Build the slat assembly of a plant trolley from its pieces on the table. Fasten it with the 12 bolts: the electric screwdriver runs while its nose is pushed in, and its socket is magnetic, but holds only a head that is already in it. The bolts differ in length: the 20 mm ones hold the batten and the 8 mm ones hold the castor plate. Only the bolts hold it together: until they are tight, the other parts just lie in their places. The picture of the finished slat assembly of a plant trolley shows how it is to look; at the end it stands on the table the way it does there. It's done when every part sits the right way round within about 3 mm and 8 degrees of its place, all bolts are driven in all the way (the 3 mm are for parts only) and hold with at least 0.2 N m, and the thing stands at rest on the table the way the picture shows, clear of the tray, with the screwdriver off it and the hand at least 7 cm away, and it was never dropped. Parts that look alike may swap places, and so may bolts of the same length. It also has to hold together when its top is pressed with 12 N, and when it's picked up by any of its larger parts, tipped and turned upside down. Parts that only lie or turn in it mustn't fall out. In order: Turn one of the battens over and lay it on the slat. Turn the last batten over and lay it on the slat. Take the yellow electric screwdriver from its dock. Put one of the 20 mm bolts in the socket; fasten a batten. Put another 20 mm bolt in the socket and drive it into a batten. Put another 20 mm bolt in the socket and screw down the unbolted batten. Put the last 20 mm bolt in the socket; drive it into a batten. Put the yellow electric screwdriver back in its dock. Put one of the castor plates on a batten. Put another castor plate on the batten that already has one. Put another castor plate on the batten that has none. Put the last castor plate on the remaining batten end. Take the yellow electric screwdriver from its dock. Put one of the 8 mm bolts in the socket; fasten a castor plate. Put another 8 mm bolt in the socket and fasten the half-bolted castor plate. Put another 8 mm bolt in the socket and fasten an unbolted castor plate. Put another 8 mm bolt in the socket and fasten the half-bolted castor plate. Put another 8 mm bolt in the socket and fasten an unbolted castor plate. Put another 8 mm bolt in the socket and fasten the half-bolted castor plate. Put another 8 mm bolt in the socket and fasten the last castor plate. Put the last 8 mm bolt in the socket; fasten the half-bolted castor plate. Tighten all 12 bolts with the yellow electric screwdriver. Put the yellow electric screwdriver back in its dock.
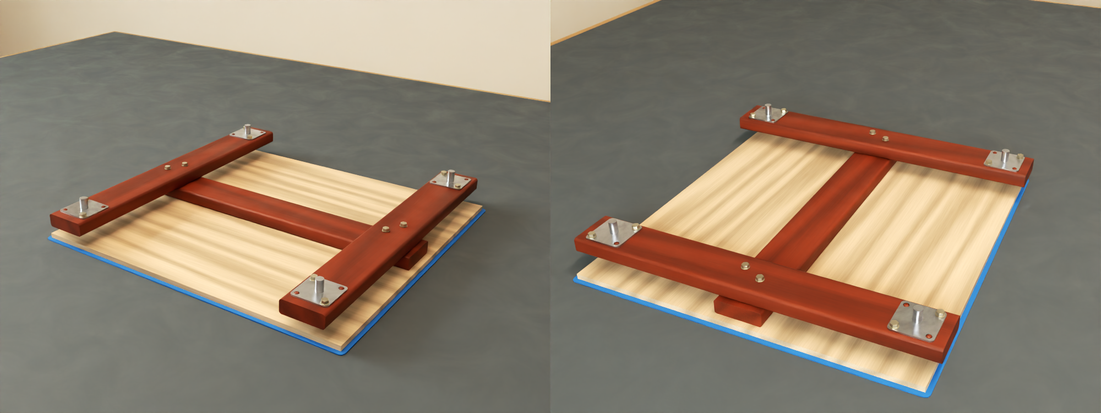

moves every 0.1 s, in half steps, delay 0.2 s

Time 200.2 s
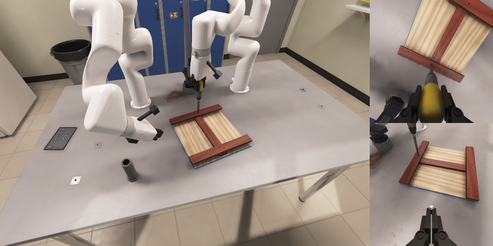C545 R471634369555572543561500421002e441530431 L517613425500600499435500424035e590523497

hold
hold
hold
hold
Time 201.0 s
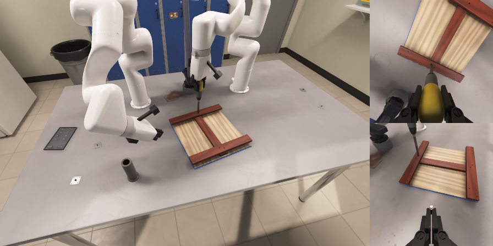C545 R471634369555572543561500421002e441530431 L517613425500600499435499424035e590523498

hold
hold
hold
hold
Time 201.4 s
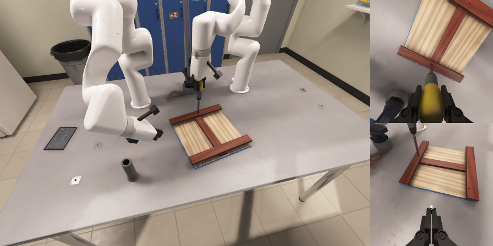C545 R471634369555572543561500421002e441530431 L517613425500600499435499424035e590523498

hold
hold
hold
hold
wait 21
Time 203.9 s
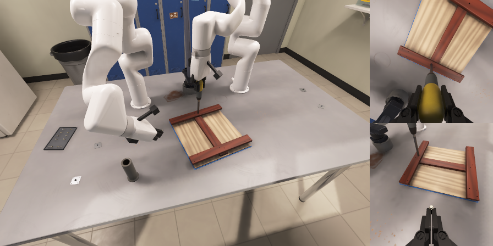C545 R471634369555572543561500421002e441530431 L517613425500600499435499424035e590523498

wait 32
L501510502
L501506502
L502500501
L500492500
L500484500
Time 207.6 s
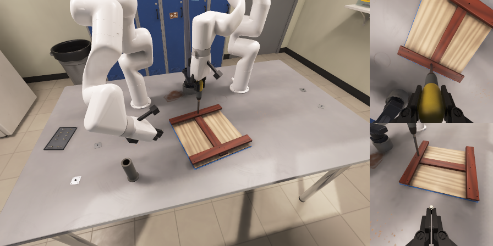C545 R471634369555572543561500421002e441530431 L517613425500600499435499424035e590523498

L499468498
L496452493500502500500
L490448485497504503500
L483450472496508507500
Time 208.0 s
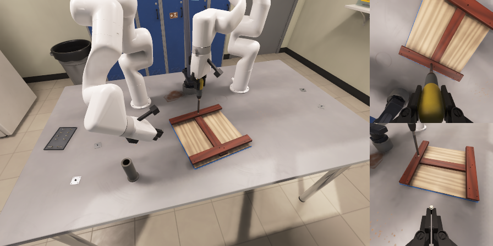C545 R471634369555572543561500421002e441530431 L517610425500600499435499424035e591523498

L473450455491512510500
L465456439488516513500
L456462428485520519500
L453466421480520519500
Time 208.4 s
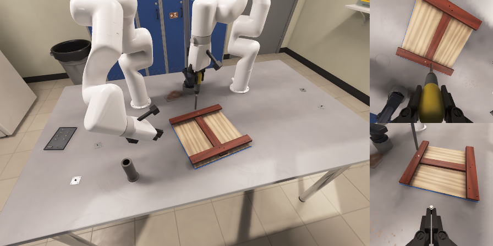C545 R471634369555572543561500421002e441530431 L513599419495600495430493429035e590523497

L449464420478522519500
L451464422479522517500
L454468425479520517500
L458478434479518515500
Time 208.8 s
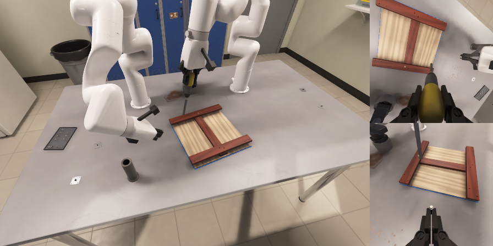C545 R471634369555572543561500421002e441530431 L503592403481597485422475442035e587523490

L462490448482514512500
L473502463490508508500
L480512476493504504500
L485518486495502503500
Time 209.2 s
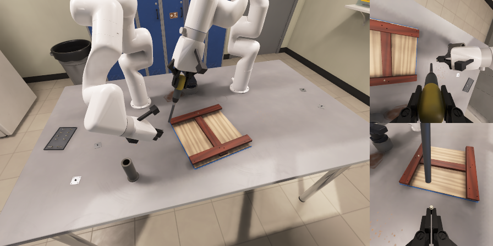C545 R471634369555572543561500421002e441530431 L494587389469592475418461458035e583524483

L489520493
L493518496
L495510496
L496504499
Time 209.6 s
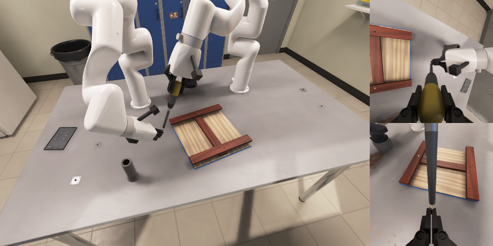C545 R471634369555572543561500421002e441530431 L491591385466590473418458461035e580525480

L498502499
L500502500
hold
R500498500
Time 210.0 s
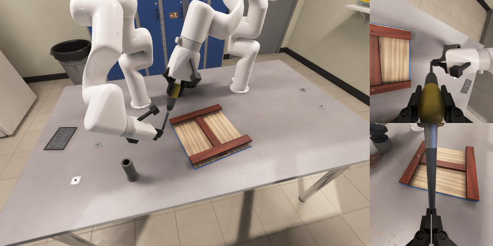C545 R471634369555572543561500421002e441530431 L490593384466590472418457461035e580525479

hold
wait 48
L498500499
hold
L496502501503494503500
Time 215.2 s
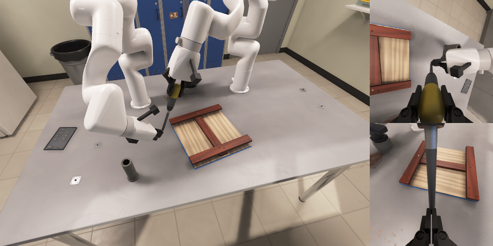C545 R471634369555572542561500421002e441530431 L490593384466590473418457461035e580525479

L498502501507484506500
L498502499512468509500
L500500500519452515500
L501500498522440518500
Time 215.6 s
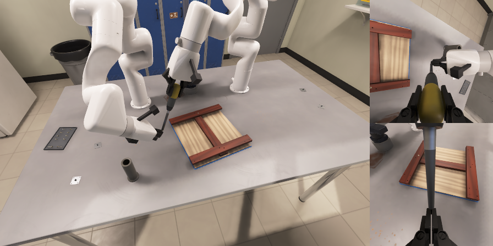C545 R471634369555572542561500421002e441530431 L490593384466590473422457455035e580526479

L500502500524436519500
L498500499524436519500
L499500498524436519500
L499498498524436519500
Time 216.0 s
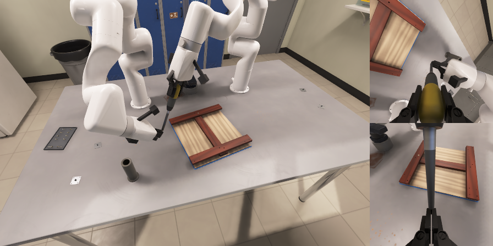C545 R471634369555572543561500421002e441530431 L489593384466590473453459422035e580525479

L500498500524436519500
L502500501520444518500
L500500500513460512500
R500500500 L498500499507478504500
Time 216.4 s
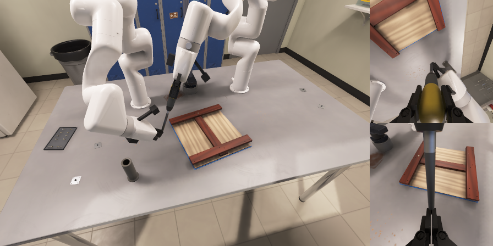C545 R471634369555572543561500421002e441530431 L489593384467590473502472404035e579526479

L499500498502496501500
L501502498498504499500
hold
L500500500
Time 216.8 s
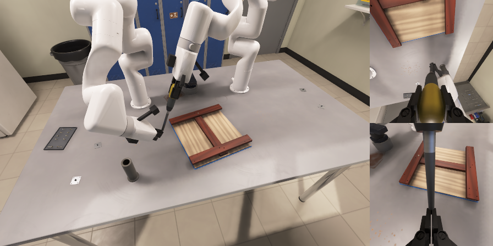C545 R471634369555572542561500421002e441530431 L489593383467590473521479405035e579526479

hold
hold
hold
hold
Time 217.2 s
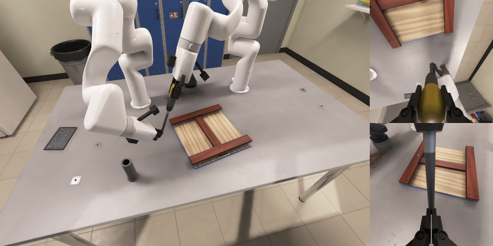C545 R471634369555572542561500421002e441530431 L489593384467590473520478404035e579526479

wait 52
R500500500500500500514
R500500500500500500503
hold
R498500499 L500498500
R495502496 L501492502
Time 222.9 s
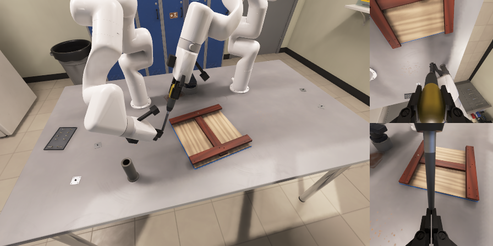C545 R471634369555572542561500421006e441530431 L489593383467590473520478404035e579526479

R484504491499502502500 L506488508500502500500
R472504488501504504500 L510488515501504498500
R456506488502512509500 L519492530502506492500
R441506490504520516492 L525494546506512487500
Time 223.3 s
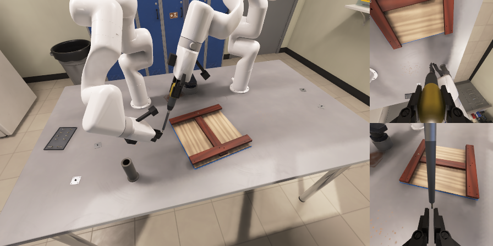C545 R469634368555572542560501420008e441530430 L490592384467590473519478404035e580525479

R423508493504530522500 L533500563507518481500
R413512499507536527500 L541510576509522475500
R406514503507542529500 L545518585511526474500
R396510502504548530500 L552520591514528473500
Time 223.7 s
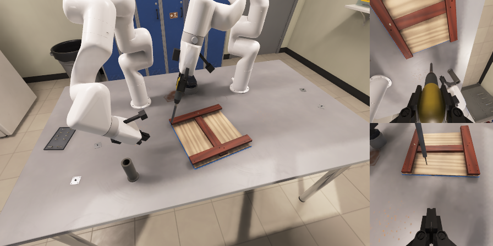C545 R454636366552578535544511411000e438529431 L496592396475595479506480402035e583524485

R389510505504552530500 L550522590516528473500
R393514506504550530500 L545522585515524477500
R393514506501552527500 L537528568514520481500
R394512508499552525500 L529530552510516486500
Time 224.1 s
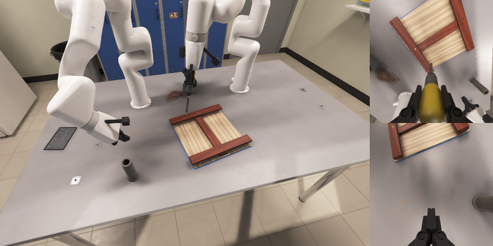C545 R432639367544587521506521402000e432526438 L507597415491599492484491402035e588523493

R392514510500554523500 L520532534509510490500
R394514510499554520500 L507528519
R390514507495556517500 L501520504501502498500
R391516505493556517500 L499514502
